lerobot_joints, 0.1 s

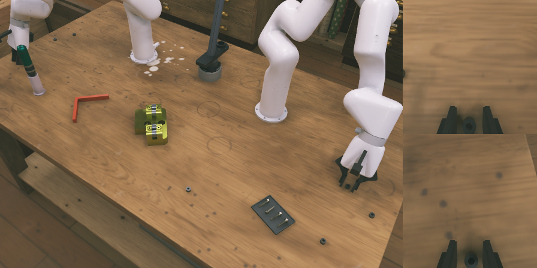R joints -9 38 -47 117 79 43 -103, 430 -748 32, 42 -4 -91, -12 -99 -1, 30. L joints 37 -28 -114 148 -2 15 -78, 239 698 31, 42 0 -91, 0 -100 0, 30. Camera 1063 694 947, -57 -39 -72, -57 82 1
{"right_j1.pos": -8.8, "right_j2.pos": 38.3, "right_j3.pos": -47.0, "right_j4.pos": 117.2, "right_j5.pos": 79.2, "right_j6.pos": 42.5, "right_j7.pos": -102.9, "right_grip.pos": 34, "left_j1.pos": 36.8, "left_j2.pos": -27.7, "left_j3.pos": -113.9, "left_j4.pos": 148.5, "left_j5.pos": -2.2, "left_j6.pos": 15.2, "left_j7.pos": -78.4, "left_grip.pos": 34}

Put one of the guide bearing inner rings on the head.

{"right_j1.pos": -8.9, "right_j2.pos": 38.5, "right_j3.pos": -47.0, "right_j4.pos": 117.2, "right_j5.pos": 79.2, "right_j6.pos": 42.4, "right_j7.pos": -103.0, "right_grip.pos": 34, "left_j1.pos": 37.0, "left_j2.pos": -27.8, "left_j3.pos": -114.2, "left_j4.pos": 148.4, "left_j5.pos": -2.3, "left_j6.pos": 15.1, "left_j7.pos": -78.4, "left_grip.pos": 34}
